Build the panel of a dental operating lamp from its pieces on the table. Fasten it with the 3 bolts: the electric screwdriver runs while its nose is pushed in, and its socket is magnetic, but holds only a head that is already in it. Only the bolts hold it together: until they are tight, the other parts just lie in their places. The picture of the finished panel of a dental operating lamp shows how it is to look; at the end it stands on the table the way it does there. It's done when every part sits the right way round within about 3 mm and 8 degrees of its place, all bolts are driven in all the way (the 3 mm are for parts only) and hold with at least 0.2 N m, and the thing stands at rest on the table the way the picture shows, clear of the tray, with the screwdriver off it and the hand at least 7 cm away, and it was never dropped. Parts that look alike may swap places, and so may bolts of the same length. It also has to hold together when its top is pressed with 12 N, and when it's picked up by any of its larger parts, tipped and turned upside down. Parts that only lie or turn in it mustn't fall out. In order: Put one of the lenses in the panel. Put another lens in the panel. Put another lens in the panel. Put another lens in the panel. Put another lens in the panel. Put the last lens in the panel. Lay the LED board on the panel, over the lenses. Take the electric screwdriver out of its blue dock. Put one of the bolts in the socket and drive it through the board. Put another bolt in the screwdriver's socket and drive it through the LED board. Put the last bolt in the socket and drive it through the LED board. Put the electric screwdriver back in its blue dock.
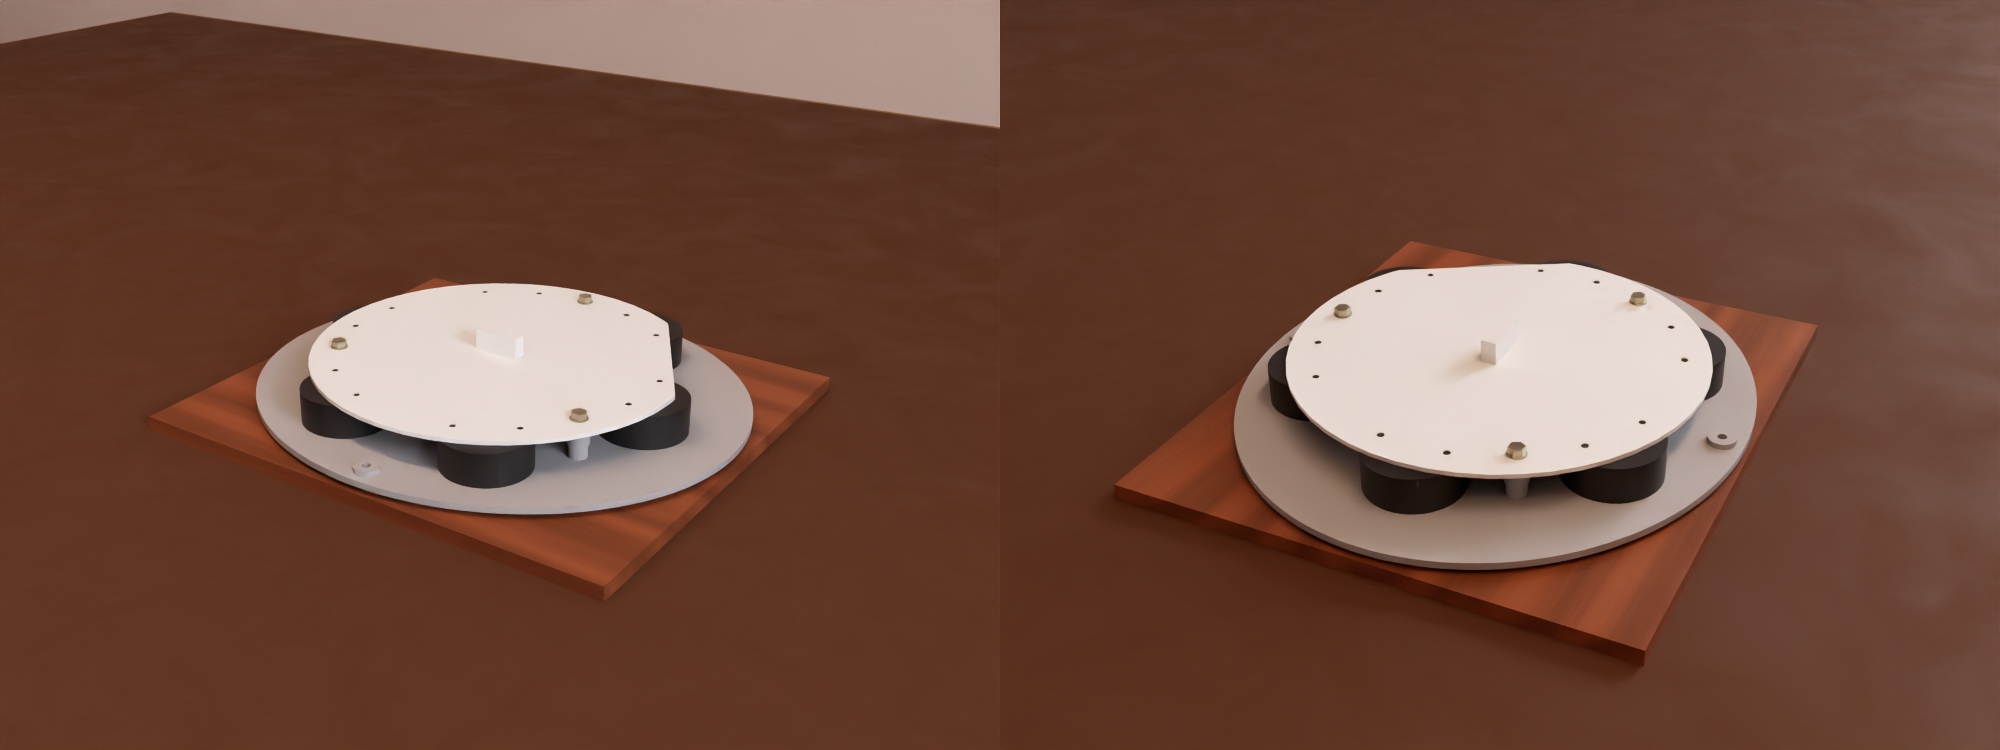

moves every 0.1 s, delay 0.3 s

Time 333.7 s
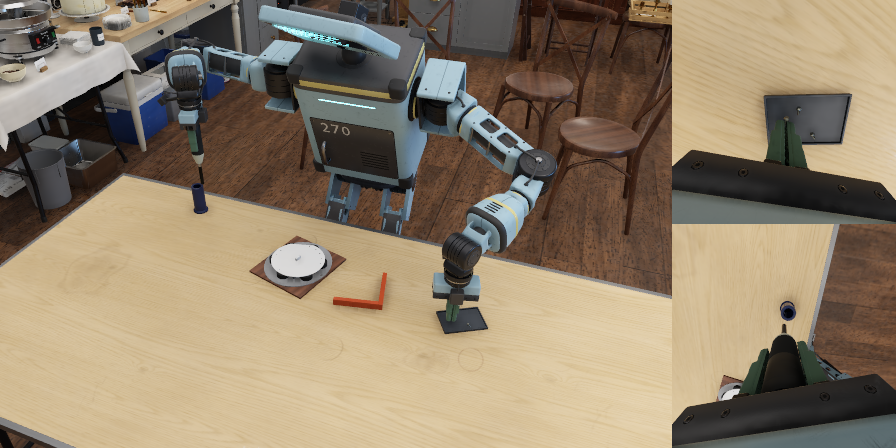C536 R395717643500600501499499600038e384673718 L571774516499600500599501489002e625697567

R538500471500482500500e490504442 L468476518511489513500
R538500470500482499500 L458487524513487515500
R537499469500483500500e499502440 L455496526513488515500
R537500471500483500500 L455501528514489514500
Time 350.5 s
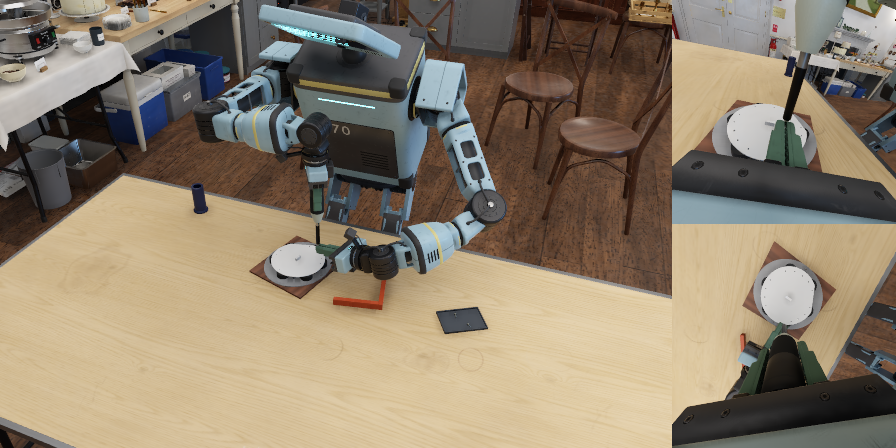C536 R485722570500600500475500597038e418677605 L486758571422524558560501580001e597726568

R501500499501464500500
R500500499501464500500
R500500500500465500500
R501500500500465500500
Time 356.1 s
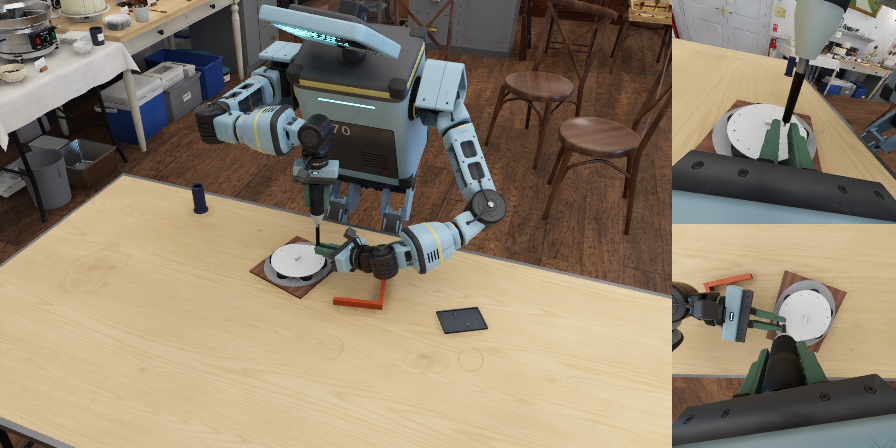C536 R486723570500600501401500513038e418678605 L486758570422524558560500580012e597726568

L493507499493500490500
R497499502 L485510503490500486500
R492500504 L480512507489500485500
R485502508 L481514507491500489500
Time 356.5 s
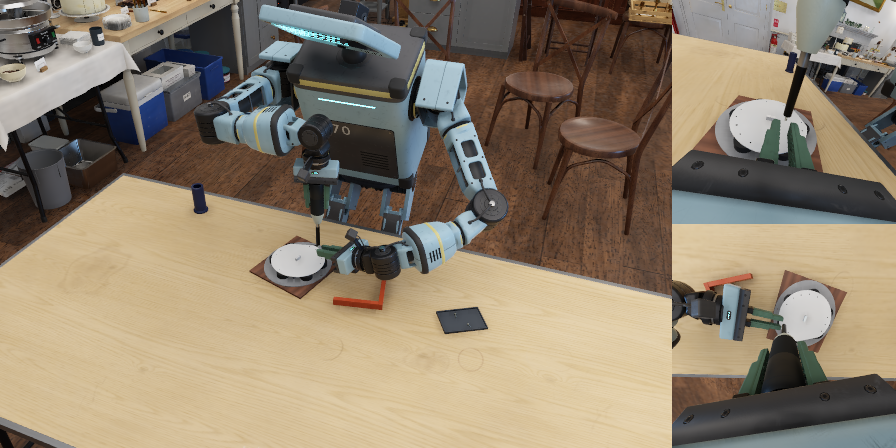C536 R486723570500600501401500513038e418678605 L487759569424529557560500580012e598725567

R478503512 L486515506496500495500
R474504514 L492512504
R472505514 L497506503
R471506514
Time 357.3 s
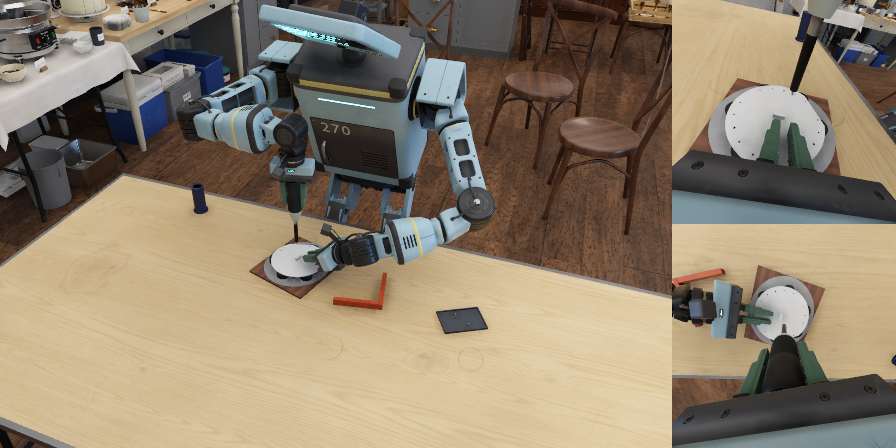C536 R469726579500600500401500513038e404681615 L478767573431550552560500580012e588721562

R486513507
R491511505 L500500500
R496505502
R500501501
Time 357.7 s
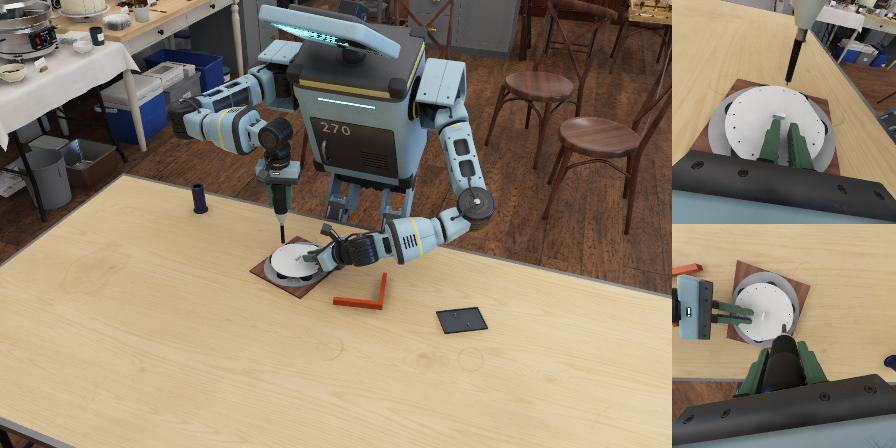C536 R460732584500600500401500513038e395684624 L478767573431550552560500580012e588721562

R501500500
R500500500
hold
hold
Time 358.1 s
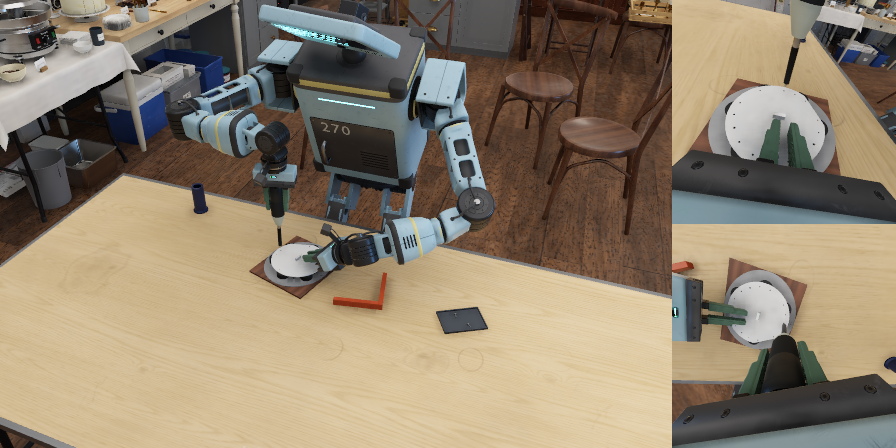C536 R458734585500600501401500513038e393686626 L478767573431550552560500580012e588721562

hold
hold
hold
hold
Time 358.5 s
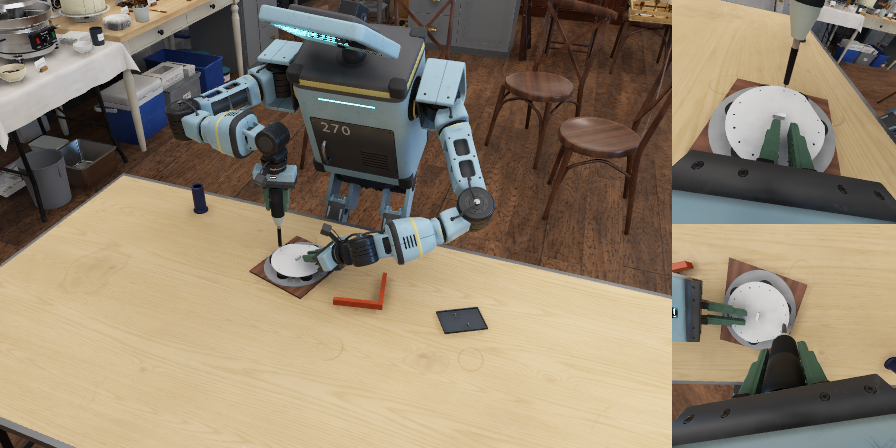C536 R458735585500600501401500513038e393686626 L478767573431550552560500580012e588721562

hold
hold
hold
hold
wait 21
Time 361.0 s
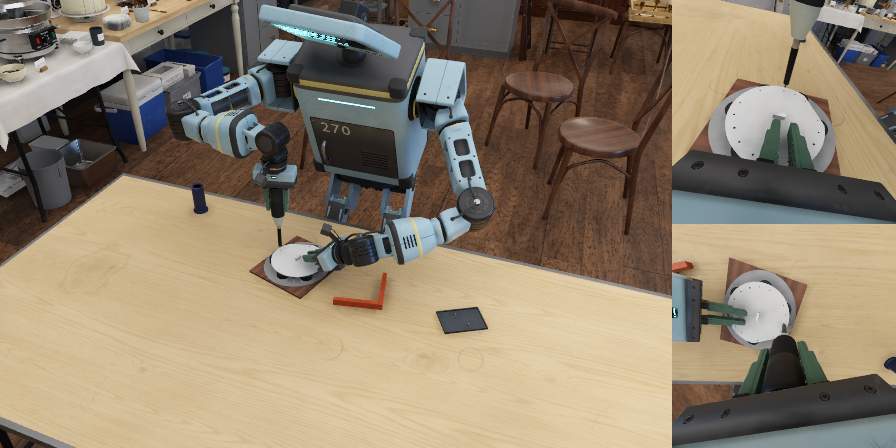C536 R458735585500600501401500513038e393686626 L478767573431550552560500580012e588721562

hold
hold
hold
hold
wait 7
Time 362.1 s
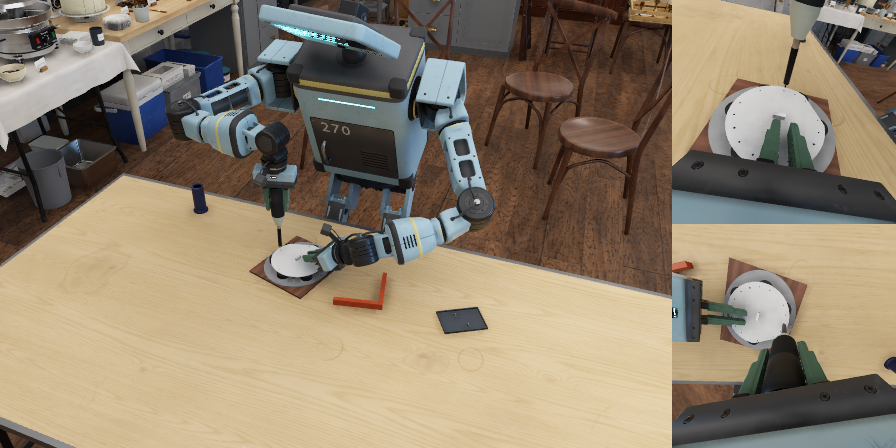C536 R458735585500600501401500513038e393686626 L478767573431550552560500580012e588721562

hold
hold
hold
hold
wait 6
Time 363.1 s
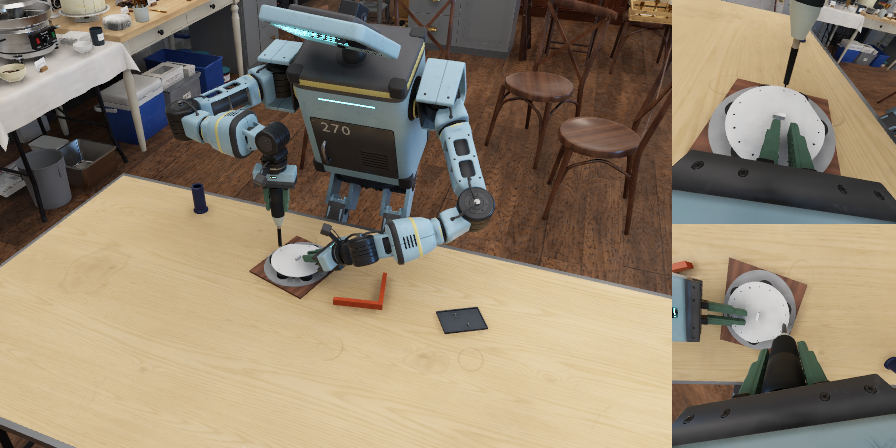C536 R458735585500600501401500513038e393686626 L478767573431550552560500580012e588721562

hold
hold
hold
hold
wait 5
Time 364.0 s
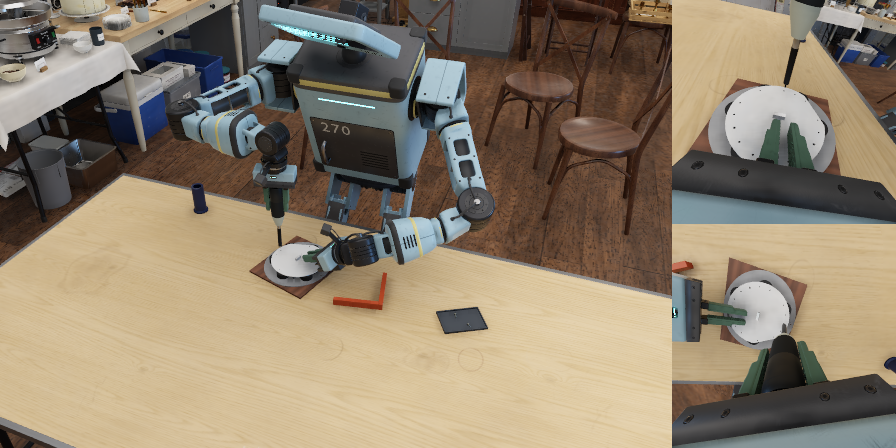C536 R458735585500600501401500513038e393686626 L478767573431550552560500580012e588721562

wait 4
R501499500
R501501499 L500501501
R501502499
R500502500 L500501501
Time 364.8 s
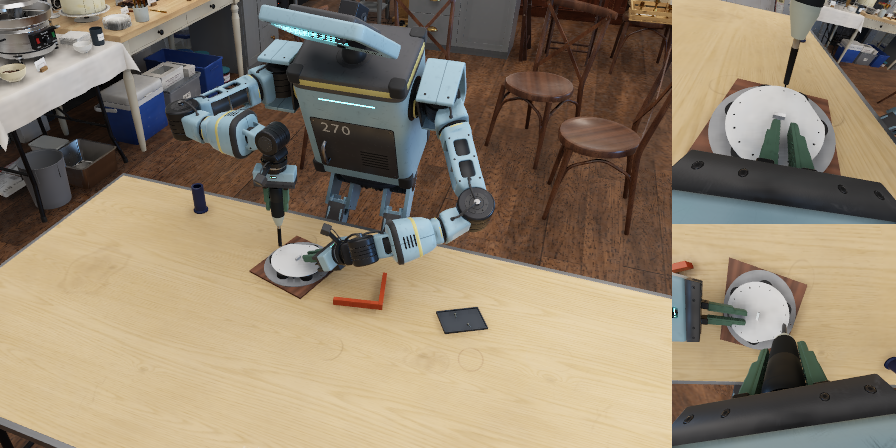C536 R458735585500600500401500513038e394686626 L478767573431550552560500580012e588721562

R500502500 L500501500
hold
R500500499 L501501500
hold
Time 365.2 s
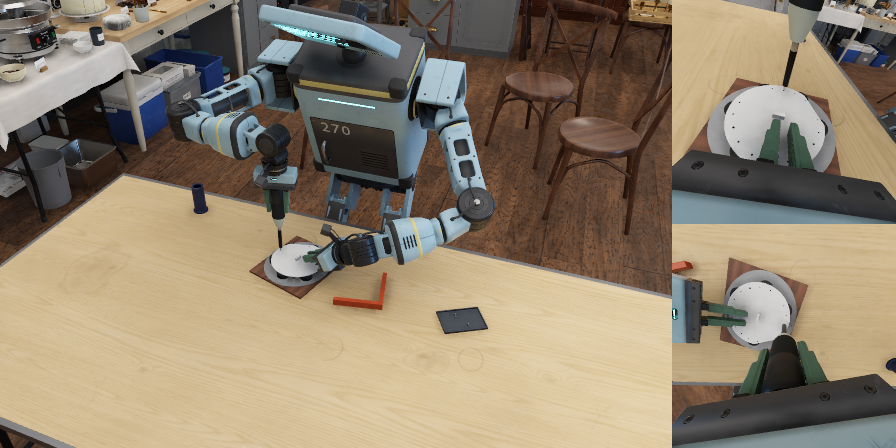C536 R458736585500600501401500513038e394687626 L478768573431550552560500580012e588721562

L500501500
R501499501 L500501500
L500501500
R499499501 L500501500
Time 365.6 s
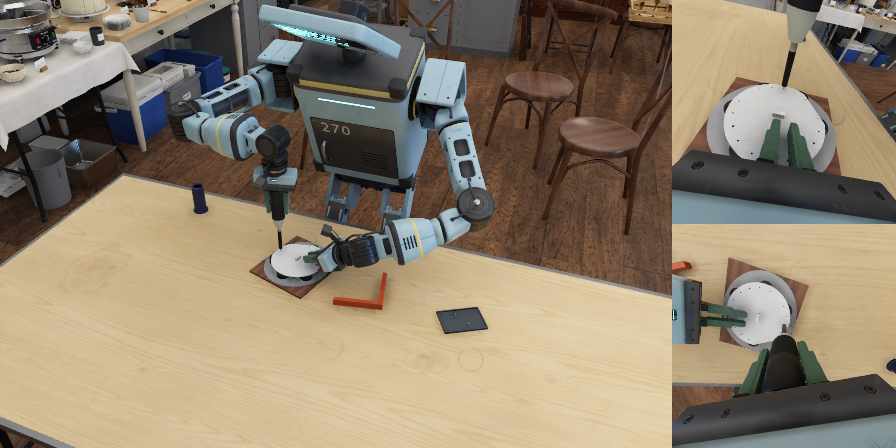C536 R458737584500600501401500513038e394687626 L478768573431550552560500580012e588721562

R499499500
R500499499 L500501500
R501500499 L500502500
R500501500 L500502500
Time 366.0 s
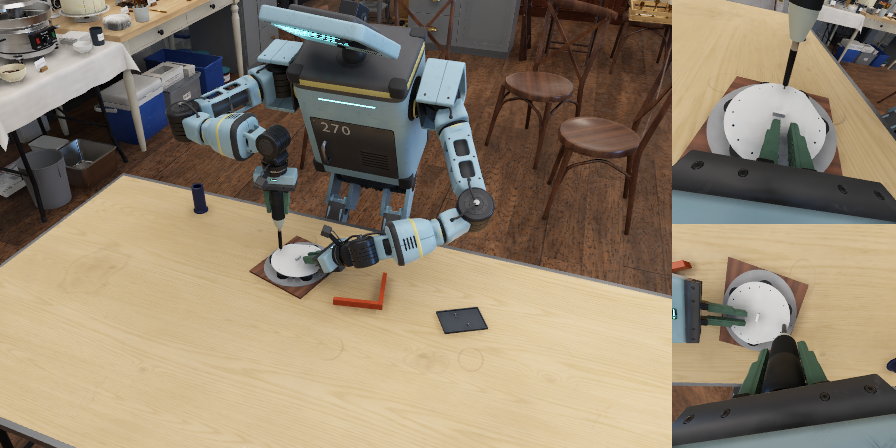C536 R458737585500600501401500513038e394687626 L478769573431550552560500580012e588722562

L500501500
hold
R500499500
hold
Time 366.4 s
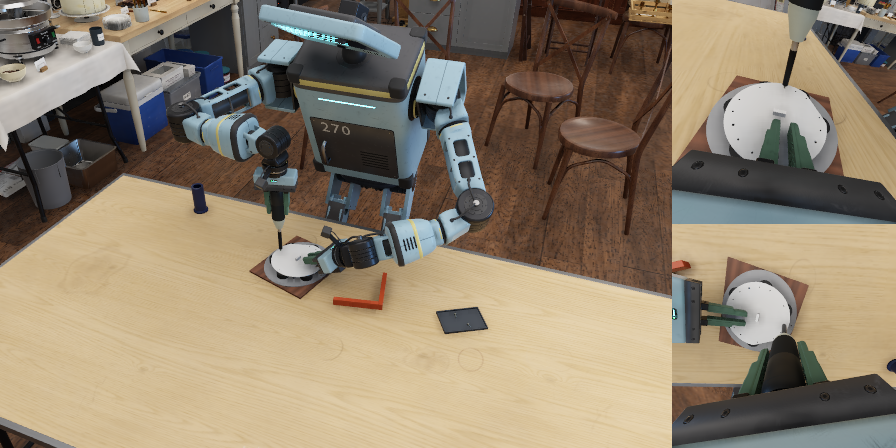C536 R458737585500600501401500513038e394687626 L478769573431550552560500580012e588722562

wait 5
R500501500
R500504500
R500506500
R500506500
R500506500
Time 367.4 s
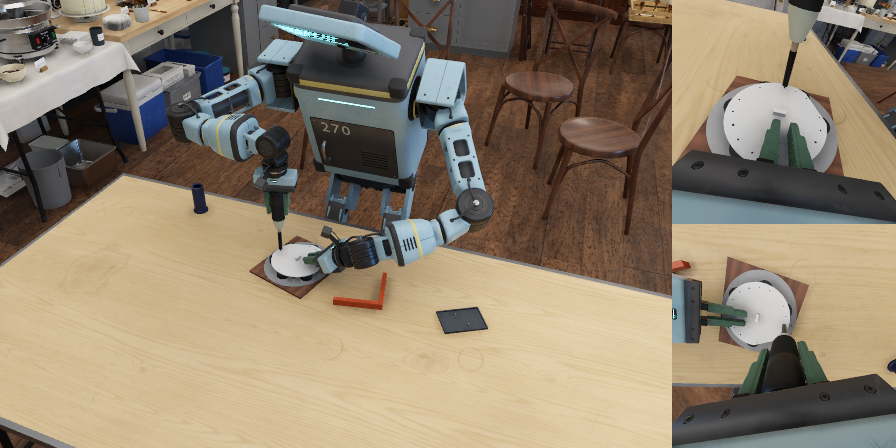C536 R458738585500600501401500513038e394687626 L478769573431550552560500580012e588722562

hold
hold
R500505499
hold
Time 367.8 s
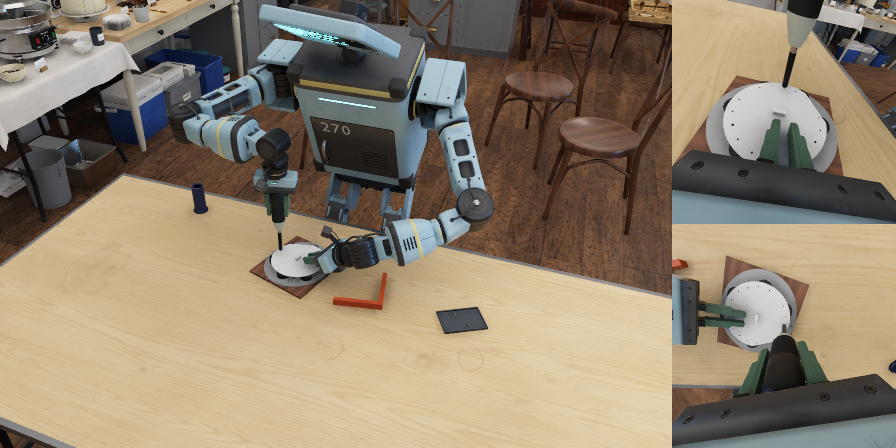C536 R458739585500600501401500513038e394688626 L478769573431550552560500580012e588722562

R500505500
hold
hold
R500506500
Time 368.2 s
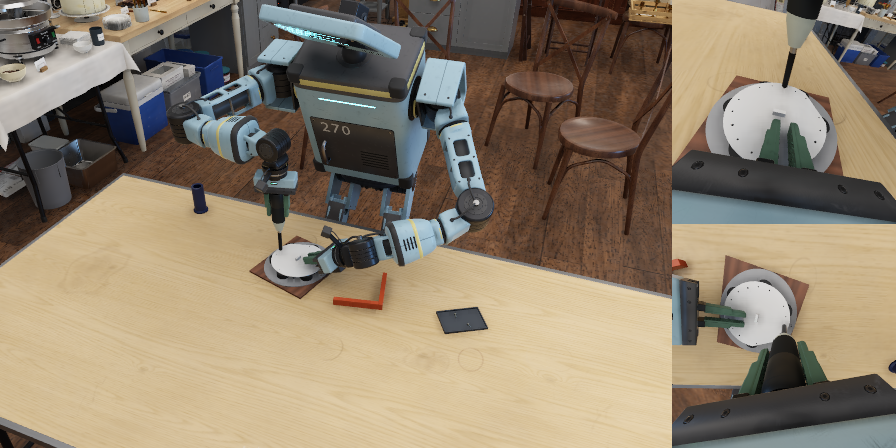C536 R458739584500600501401499513038e394688626 L478769573431550552560500580012e588722562

hold
hold
hold
hold
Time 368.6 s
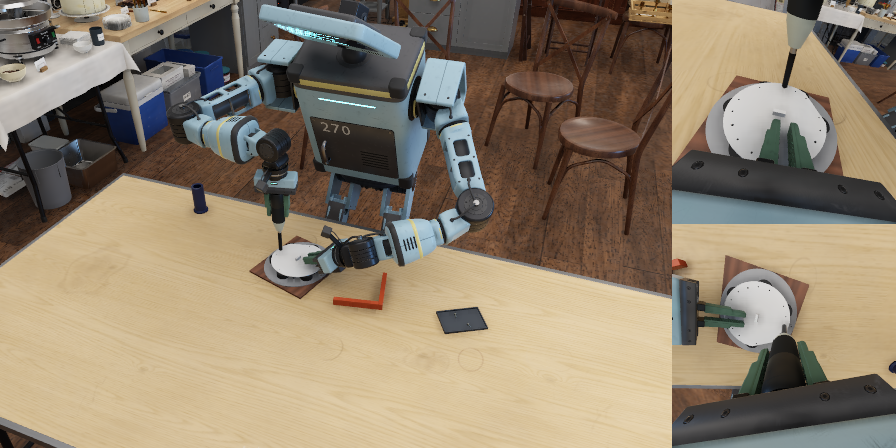C536 R458739585499600501401499513038e394688626 L478769573431550552560500580012e588722562

hold
hold
hold
hold
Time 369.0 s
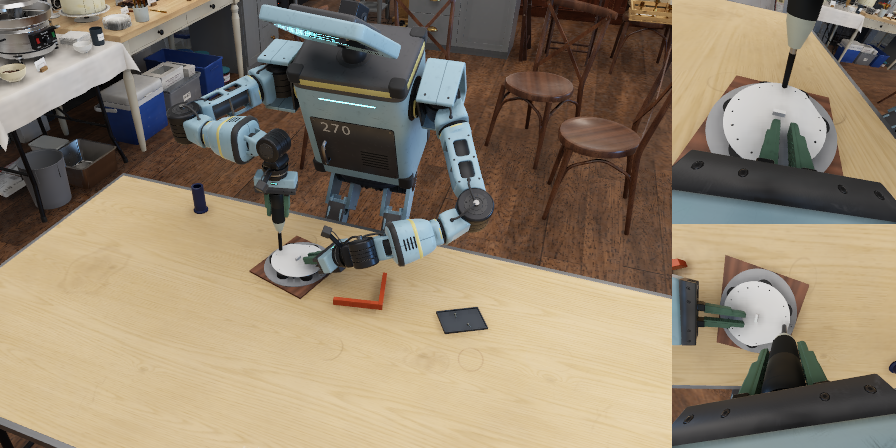C536 R458739585499600501401499513038e394688626 L478769573431550552560500580012e588722562

hold
hold
R500506500
hold
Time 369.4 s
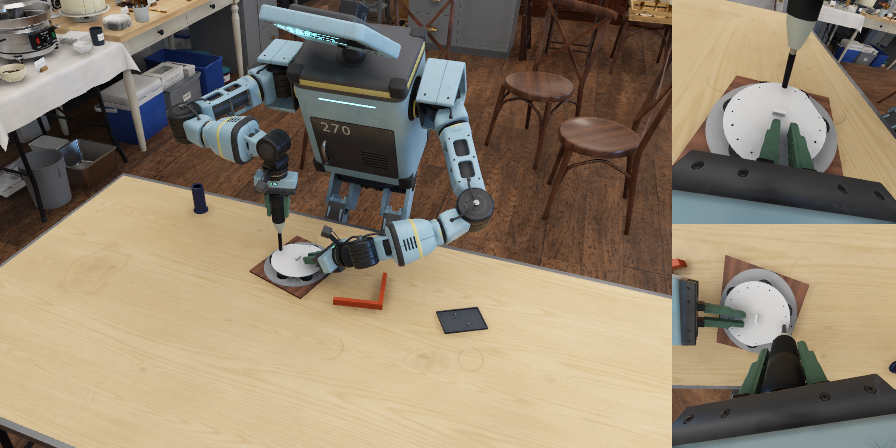C536 R458739585499600501401499513038e394688626 L478769573431550552560500580012e588722562

hold
hold
hold
hold
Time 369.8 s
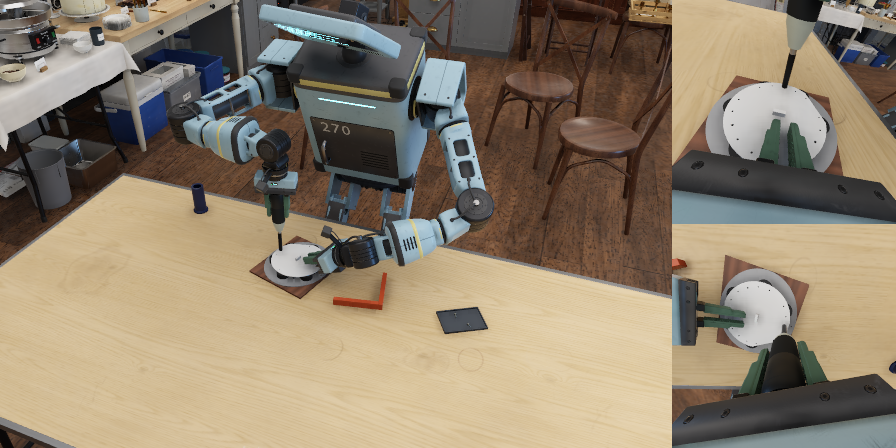C536 R458740585499600501401499513038e394689626 L478769573431550552560500580012e588722562

hold
hold
hold
R500506499
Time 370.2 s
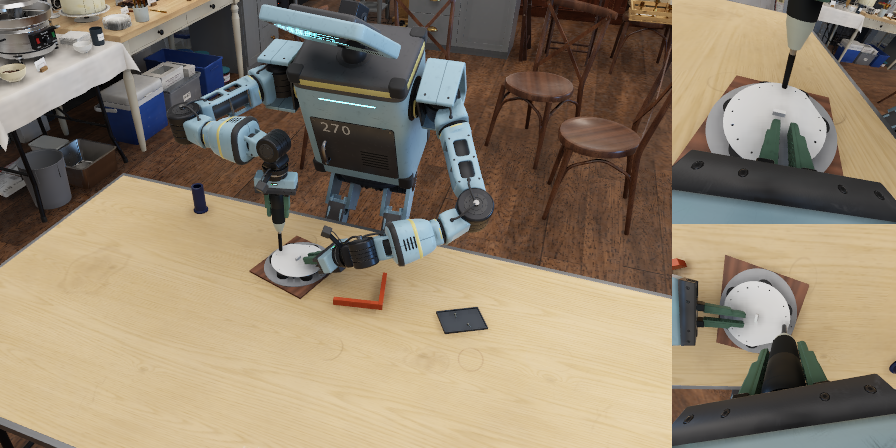C536 R458740585499600501401499513038e394689626 L478769573431550552560500580012e588722562

hold
hold
hold
hold
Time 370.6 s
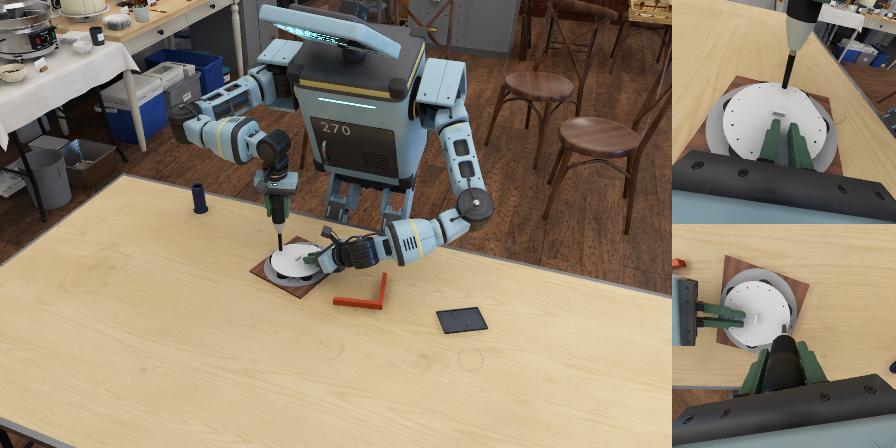C536 R458740585499600501401499513038e394689626 L478769573431550552560500580012e588722562

hold
hold
hold
hold
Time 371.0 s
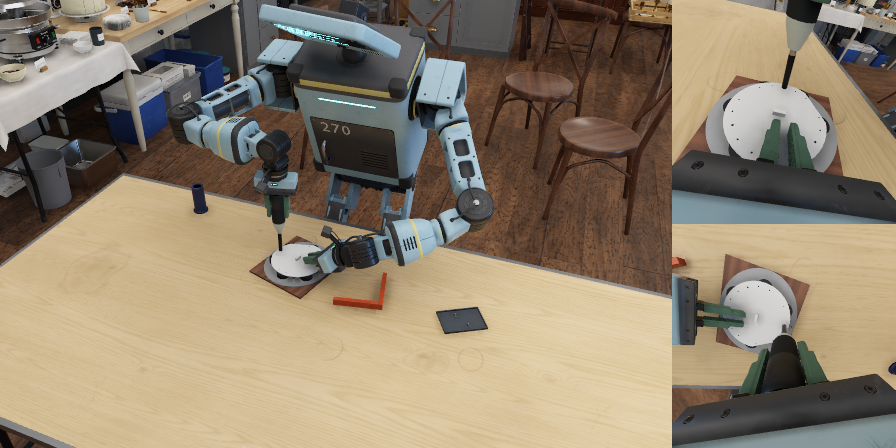C536 R458740585499600501401499512038e394689626 L478769573431550552560500580012e588722562

hold
Re504534505
hold
hold
hold
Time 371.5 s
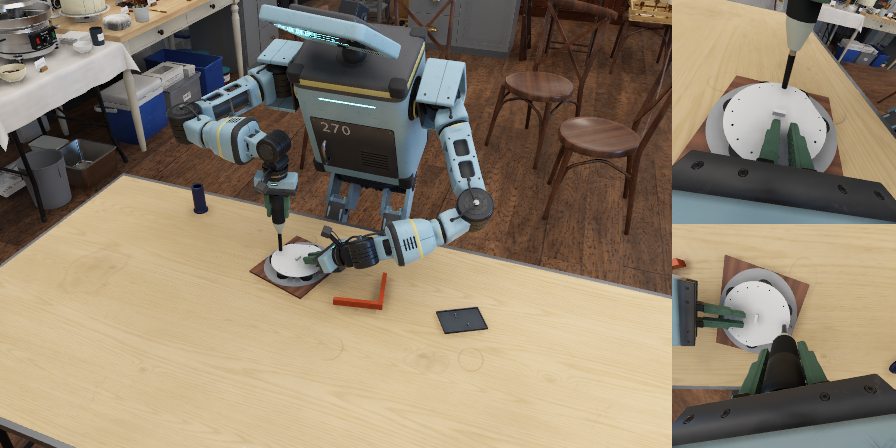C536 R458740585499600501401499513038e394689626 L478769573431550552560500580012e588722562

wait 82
R500505500
R500502500 L500502500
R500499500
R500496500
